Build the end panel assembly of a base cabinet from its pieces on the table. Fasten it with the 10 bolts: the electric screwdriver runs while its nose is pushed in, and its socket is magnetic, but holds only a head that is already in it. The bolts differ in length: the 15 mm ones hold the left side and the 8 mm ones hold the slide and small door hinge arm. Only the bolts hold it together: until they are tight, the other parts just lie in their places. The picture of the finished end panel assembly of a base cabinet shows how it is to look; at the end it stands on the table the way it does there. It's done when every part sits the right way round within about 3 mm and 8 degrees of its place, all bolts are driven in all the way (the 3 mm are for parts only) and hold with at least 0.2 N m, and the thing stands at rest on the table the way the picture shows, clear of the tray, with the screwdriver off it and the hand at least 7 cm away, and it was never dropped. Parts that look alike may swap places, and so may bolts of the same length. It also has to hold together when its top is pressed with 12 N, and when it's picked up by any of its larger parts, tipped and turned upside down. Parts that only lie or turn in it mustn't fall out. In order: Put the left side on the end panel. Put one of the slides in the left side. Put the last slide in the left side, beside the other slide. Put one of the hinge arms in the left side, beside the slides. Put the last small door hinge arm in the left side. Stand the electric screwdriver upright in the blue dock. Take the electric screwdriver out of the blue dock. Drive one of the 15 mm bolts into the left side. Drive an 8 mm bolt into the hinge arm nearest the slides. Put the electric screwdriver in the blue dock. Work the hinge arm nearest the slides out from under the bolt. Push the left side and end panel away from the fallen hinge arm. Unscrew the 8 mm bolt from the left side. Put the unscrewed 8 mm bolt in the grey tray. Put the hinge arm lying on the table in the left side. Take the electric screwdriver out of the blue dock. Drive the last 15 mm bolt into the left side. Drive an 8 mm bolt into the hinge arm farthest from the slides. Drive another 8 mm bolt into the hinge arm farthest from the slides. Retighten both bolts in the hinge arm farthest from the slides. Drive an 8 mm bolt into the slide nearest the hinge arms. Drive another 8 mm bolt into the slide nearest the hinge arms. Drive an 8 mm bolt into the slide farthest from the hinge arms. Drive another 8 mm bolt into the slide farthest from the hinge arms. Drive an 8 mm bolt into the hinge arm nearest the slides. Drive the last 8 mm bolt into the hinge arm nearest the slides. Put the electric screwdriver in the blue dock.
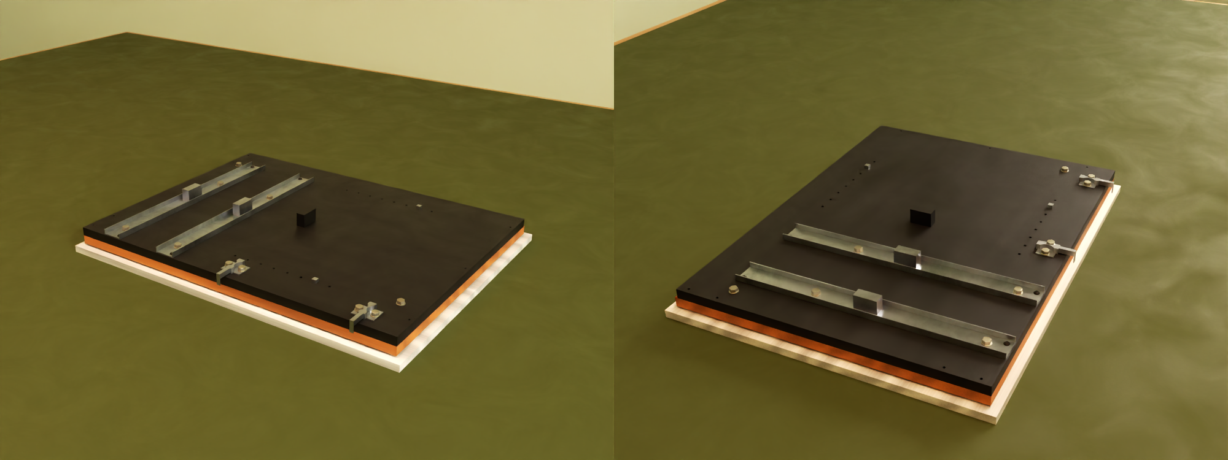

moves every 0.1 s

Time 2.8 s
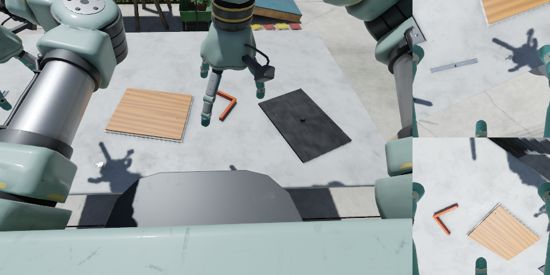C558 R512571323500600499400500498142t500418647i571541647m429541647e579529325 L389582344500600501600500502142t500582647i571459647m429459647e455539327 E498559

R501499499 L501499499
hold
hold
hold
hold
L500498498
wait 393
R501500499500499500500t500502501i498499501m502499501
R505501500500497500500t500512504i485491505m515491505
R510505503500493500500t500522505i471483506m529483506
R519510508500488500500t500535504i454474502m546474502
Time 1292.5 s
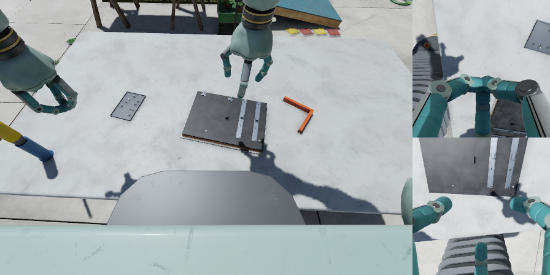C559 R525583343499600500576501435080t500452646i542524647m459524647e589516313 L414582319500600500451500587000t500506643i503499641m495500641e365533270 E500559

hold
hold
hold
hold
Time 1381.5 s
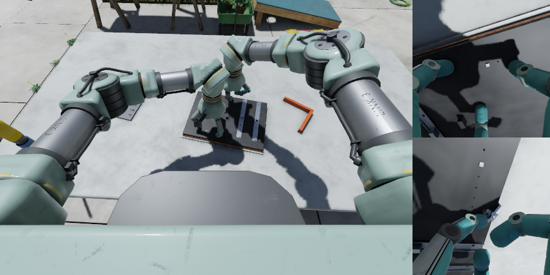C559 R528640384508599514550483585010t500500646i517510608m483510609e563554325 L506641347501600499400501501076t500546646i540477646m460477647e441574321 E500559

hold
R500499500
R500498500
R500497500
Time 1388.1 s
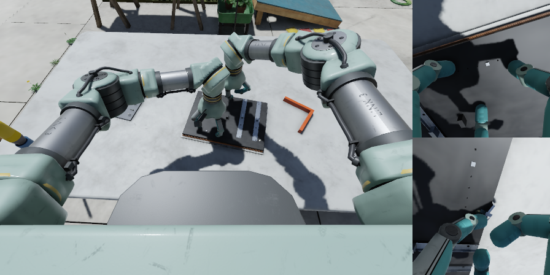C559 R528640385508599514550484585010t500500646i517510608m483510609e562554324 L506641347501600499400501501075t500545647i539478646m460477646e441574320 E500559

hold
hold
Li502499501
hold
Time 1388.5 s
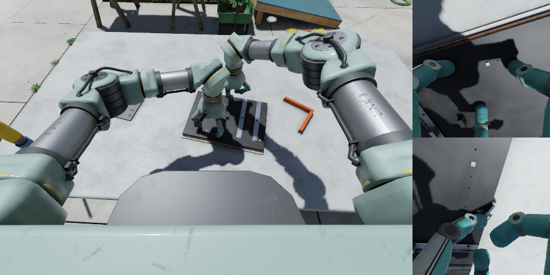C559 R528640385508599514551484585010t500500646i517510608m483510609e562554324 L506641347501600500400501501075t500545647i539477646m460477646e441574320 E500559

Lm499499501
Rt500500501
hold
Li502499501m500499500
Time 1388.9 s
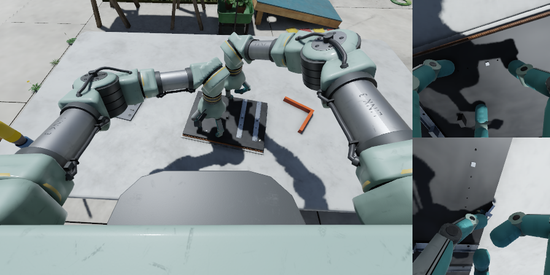C559 R528640385508599514551484585010t500501647i517510608m483510609e562554324 L506640347501600499400501501075t500546647i539477647m460477647e441574320 E500559

hold
hold
hold
Rt500499500
Li502499500
hold
hold
Rt500499501 Lm500501500
Lm500501500
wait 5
Rt500498500
hold
Lm501500500
hold
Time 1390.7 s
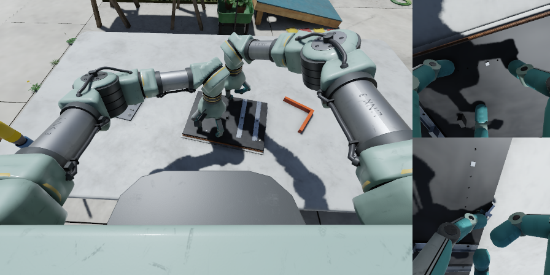C559 R528640385508599514551484585010t500500646i517510608m483510609e562554324 L506641347501600499400501501075t500546647i540477647m460477647e441574320 E500559

Rt500499501
hold
Lt500500499
hold
Lt500499500
Rt500499501
hold
Lm501501500
Lt500501500
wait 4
Lt500500501
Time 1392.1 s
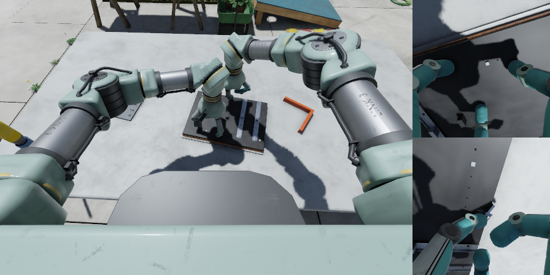C559 R528640385508599514551484585010t500500647i517510608m483510609e562554324 L506641347501600500400501501075t500546646i540477646m460477646e441574320 E500559

hold
Li501499501
hold
hold
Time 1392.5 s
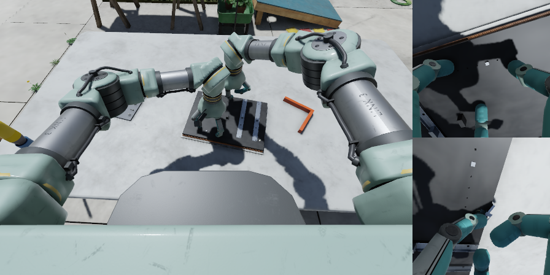C559 R528640385508599514551484585010t500500647i517510608m483510609e562554324 L506640347501600499400501501075t500545647i540477647m461478647e441573320 E500559

Lm499500500
Lt500501500
Li501500500
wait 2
Lt500501499
hold
Lm500499500
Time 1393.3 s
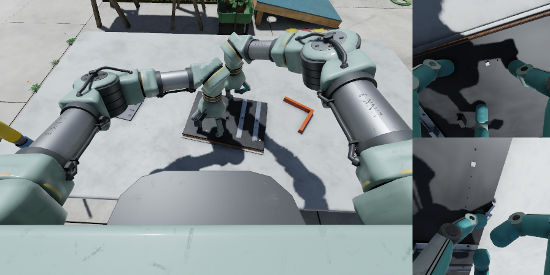C559 R528640385508599514551484585010t500500647i517510608m483510609e562554324 L506641347501600499400501501075t500546646i540477647m460478646e441574320 E500559

Lt500499500i500499500
hold
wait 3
Li500500501
Lt500500501
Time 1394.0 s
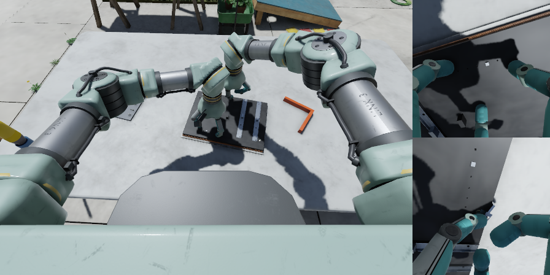C559 R528640385508599514551484585010t500500647i517510608m483510609e562554324 L506641347501600500400501501075t500545646i540477646m460477646e441574320 E500559

hold
hold
hold
hold
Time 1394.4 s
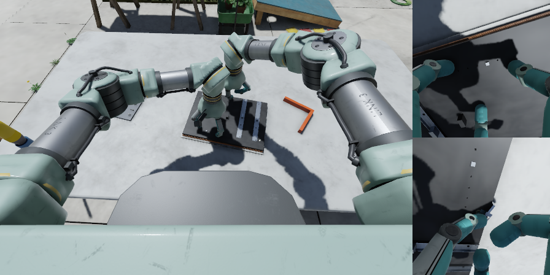C559 R528640385508599514551484585010t500500647i517510608m483510609e562554324 L506640347501600499400501501075t500545647i540477647m460477646e441574320 E500559

hold
hold
hold
hold
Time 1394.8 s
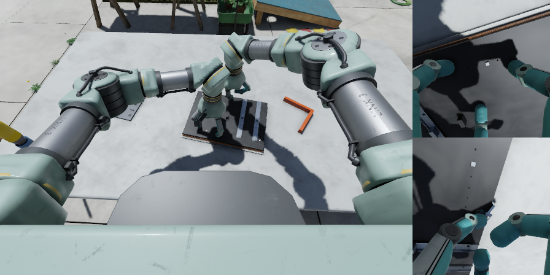C559 R528640385508599514551484585010t500500647i517510608m483510609e562554324 L506640347501600499400501501075t500545647i540477647m460477646e441573320 E500559

Li500500499
Rt500500499 Lt500500499
Rt500500499
hold
Rt500500501 Li500500501
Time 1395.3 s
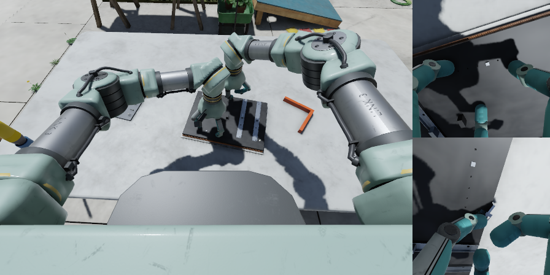C559 R528640385508599514550484585010t500500646i517510608m483510609e562554324 L506641347501600500400501501075t500546646i539477646m461477646e441574320 E500559

Rt500500501 Lm500500501
hold
Lt500500501
hold
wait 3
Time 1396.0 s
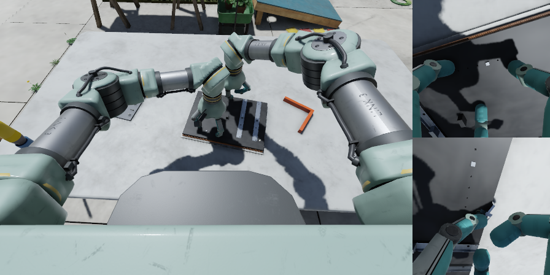C559 R528640385508599514551484585010t500500647i517510608m483510609e562554324 L506640347501600500400501501075t500545647i539477647m461477647e441574320 E500559

hold
hold
Li501500500m500500499
hold
Rt500499500 Lt500500499
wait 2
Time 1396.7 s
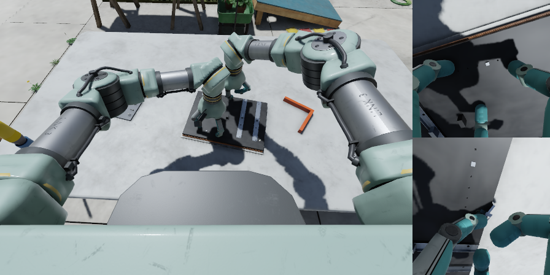C559 R528640385508599514551484585010t500500646i517510608m483510609e562554324 L506641347501600499400501501074t500545646i539477646m461477646e441574320 E500559

hold
Lt500500501i501499501m500500501
Rt500499501
hold
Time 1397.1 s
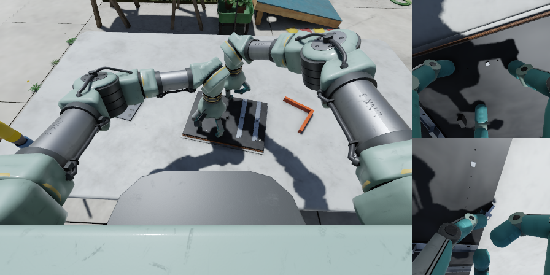C559 R528640385508599514550484585010t500500646i517510608m483510609e562554324 L506641347501600499400501501074t500545646i539477646m461477646e441574320 E500559

hold
hold
Lt500501500m499500500
hold
hold
hold
hold
hold
Lt500501500i502499500
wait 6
Lt500502500
hold
hold
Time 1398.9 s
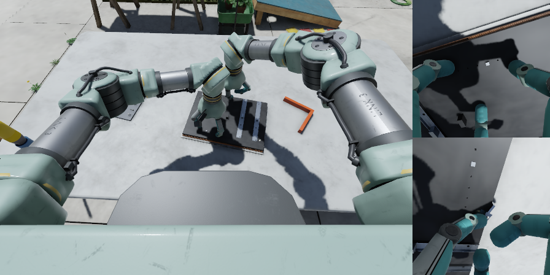C559 R528640385508599514551484585010t500500647i517510608m483510609e562554324 L506641347501600500400501501075t500546646i539477646m461477647e441574320 E500559

Lt500501500
Lm498499500
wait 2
Lt500500501m499500501
Lm499500501
